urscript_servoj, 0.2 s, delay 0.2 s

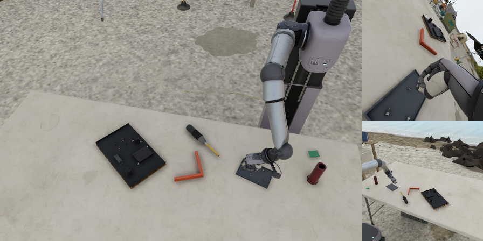R joints 93 15 33 63 96 71 -36, 544 -227 54, -1 0 -100, -11 -99 0, 0, tips 15 34 90, 16 45 91, 5 37 57, -9 35 51. Torso joints 828. Base. Camera 1229 -364 1125, -64 -15 -76, -22 98 -1
servoj([1.6163, 0.2604, 0.5740, 1.0971, 1.6772, 1.2382, -0.6354])
rq_move(255)
set_thumb([0.015, 0.034, 0.090])
set_index([0.016, 0.045, 0.091])
set_middle([0.005, 0.037, 0.057])
set_ring([-0.009, 0.035, 0.051])
set_torso([0.828])
set_base([0.000, 0.000, 0.0000])

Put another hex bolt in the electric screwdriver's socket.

servoj([1.6363, 0.2894, 0.5658, 1.1405, 1.6560, 1.2075, -0.6545])
set_thumb([0.015, 0.035, 0.090])
set_index([0.016, 0.043, 0.090])
set_middle([0.005, 0.037, 0.058])
set_base([0.000, 0.000, -0.0001])
